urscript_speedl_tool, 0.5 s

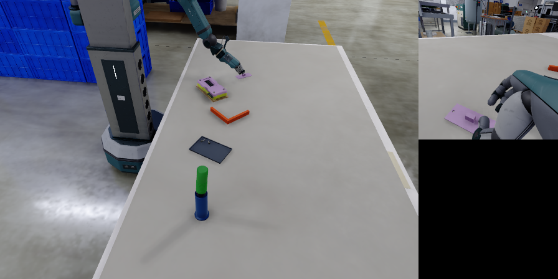R 172 756 1430, 50 82 28, 50 -1 -87, 13, tips 17 27 107, 17 67 108, 7 44 74. Base. Camera 1551, 0 66 75, 100 0 0

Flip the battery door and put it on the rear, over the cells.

speedl(in_tool([0.020, -0.001, 0.063, 0.03, 0.04, 0.00]), a=5)
rq_move(220)
set_thumb([0.000, 0.000, 0.000])
set_index([0.000, 0.000, 0.000])
set_middle([0.000, 0.000, 0.000])
set_base([0.000, 0.000, 0.000])
